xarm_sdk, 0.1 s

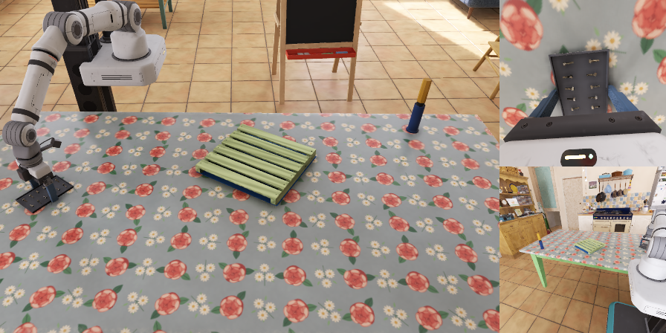R -88 -698 773, -1 -1 -100, 82 -58 0, 96. Base. Camera 588 -1650 1672, -1 77 -64, 100 1 0
arm.set_servo_cartesian([-87.7, -698.2, 773.0, -179.9, 0.5, 54.8])
arm.set_gripper_position(740)
base.move(0.0, 0.0, 0.0)

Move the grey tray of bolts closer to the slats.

arm.set_servo_cartesian([-87.8, -697.8, 781.3, -179.8, 0.5, 54.7])
arm.set_gripper_position(602)
base.move(-0.1, 0.0, 0.0)
